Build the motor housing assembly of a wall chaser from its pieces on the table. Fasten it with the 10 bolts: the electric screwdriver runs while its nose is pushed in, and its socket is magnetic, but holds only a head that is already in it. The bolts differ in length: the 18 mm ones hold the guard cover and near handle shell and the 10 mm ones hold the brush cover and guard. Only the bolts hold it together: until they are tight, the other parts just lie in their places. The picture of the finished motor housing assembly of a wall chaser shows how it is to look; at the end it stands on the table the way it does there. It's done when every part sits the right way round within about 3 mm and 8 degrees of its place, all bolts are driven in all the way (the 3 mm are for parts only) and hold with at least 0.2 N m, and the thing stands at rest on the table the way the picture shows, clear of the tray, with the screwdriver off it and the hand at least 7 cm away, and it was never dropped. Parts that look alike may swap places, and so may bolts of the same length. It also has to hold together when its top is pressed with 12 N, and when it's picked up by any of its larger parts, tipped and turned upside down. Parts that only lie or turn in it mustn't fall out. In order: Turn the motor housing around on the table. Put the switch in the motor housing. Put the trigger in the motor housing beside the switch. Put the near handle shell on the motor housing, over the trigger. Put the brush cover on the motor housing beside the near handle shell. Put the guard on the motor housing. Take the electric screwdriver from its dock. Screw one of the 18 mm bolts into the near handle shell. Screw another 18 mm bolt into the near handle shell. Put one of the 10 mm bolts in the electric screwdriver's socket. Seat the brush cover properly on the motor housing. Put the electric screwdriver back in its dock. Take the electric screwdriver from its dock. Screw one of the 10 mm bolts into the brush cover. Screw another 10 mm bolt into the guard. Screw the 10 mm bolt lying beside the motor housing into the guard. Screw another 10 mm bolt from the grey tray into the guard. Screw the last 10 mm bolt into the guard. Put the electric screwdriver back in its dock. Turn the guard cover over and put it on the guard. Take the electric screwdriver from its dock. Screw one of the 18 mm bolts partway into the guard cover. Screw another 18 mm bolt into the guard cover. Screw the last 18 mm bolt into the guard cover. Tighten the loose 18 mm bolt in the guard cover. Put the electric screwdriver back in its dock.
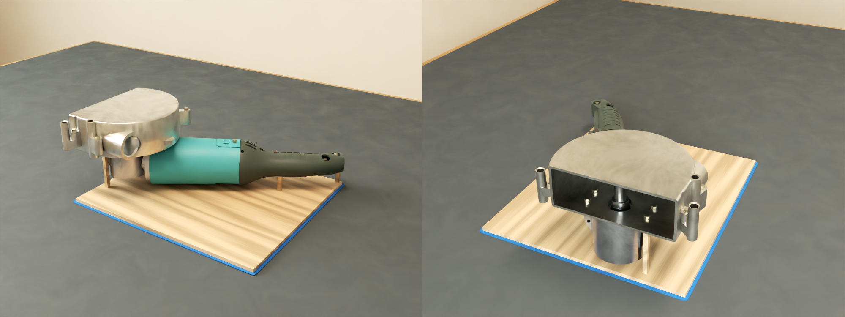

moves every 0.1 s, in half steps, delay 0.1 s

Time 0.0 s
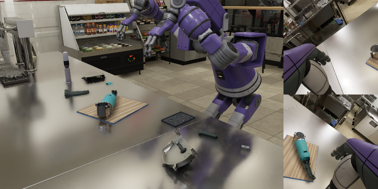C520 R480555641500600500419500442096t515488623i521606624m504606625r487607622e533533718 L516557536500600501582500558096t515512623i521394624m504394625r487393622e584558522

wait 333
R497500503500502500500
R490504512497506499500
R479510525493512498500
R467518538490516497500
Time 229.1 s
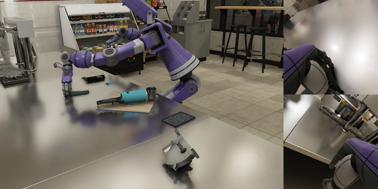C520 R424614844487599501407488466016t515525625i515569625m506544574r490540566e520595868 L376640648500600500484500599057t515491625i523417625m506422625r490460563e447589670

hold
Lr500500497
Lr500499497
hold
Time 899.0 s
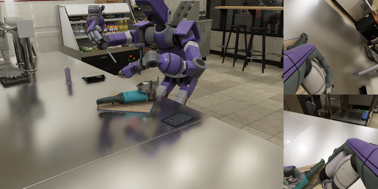C520 R439559640555580475437521426029t515523624i524567625m506568625r490543555e426572721 L472599620457528586573455552000t516458605i519449607m507456566r490458559e577598619

R486486514500498506500 L573500426481462473500t501511502i499490501r500501506
R488492519502496512500 L571500431481460473500i499495501m500500502
R490498525505494513500e491486522 L570500434483460472500m500500501r500501503
R490502531506494515500e487482535 L573500433483460472500
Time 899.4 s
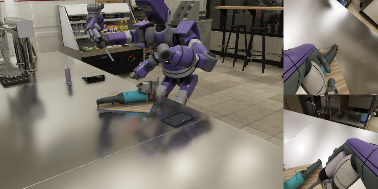C520 R436557644551583478437518424029t515523624i524567625m506568625r490543555e426569723 L487600604442548566545451575007t518469606i518437608m506457573r490459565e592588618

R489504534504494518500e488484538 L572498435481462473500m500500501
R491502533504492518500 L571498438481462471500
R493504532506492517500 L570496434483460470500
R493504532506492517500e491484533 L572496429483460472500
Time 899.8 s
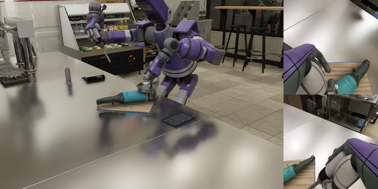C520 R433559652539591484440512421029t515523624i524567625m506568625r490543555e423567731 L505600587439570537505457590008t518469607i518437608m506457574r490460566e603578619

R491502533506492517500 L571496427481460473500
R488504532506494517500e493490532 L568498430481462473500
R488506530506494517500 L567500428483460470500e493488494
R489504529506492515500 L567502427483460470500
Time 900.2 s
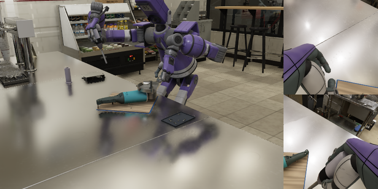C520 R431560658529595489442508419029t515523624i524567625m506568625r490543555e422564737 L519600572446583513474469592008t518469607i518437608m506457574r490460566e604576619

R492502531504492516500t504530490 L564498425481462471500
R492504531504494518500 L566502425483460470500
R491504529506494517500 L561514429483462472500
R489504529506494515500 L557540434484466474500
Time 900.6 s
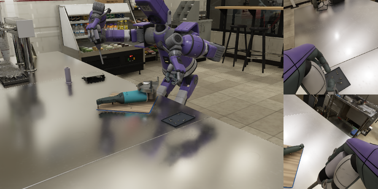C520 R428562666516599494446504416029t516523624i524567625m506567625r490543555e421564743 L536601553468594485440492580008t518469607i518437608m506457574r490460566e600575617

R491506529506494515500 L547568447486472480500e484516497
R493506526505494513500t503530490 L529588470491482488500
R494504524504494511500 L515598488495492493500
R495502521503496509500 L506606498
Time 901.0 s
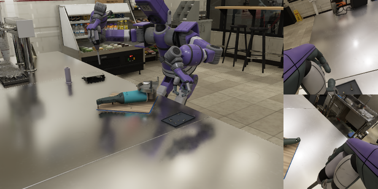C520 R426564672505600498450501414029t516523624i524567625m506567625r490543555e420564749 L544618545481595475429504570008t518469607i518437608m506457574r490460566e598580617

R495502517503496508500 L501598502
R496500512502496506500t502530490 L499576503
R497500510501498504500 L500550500
L500522500
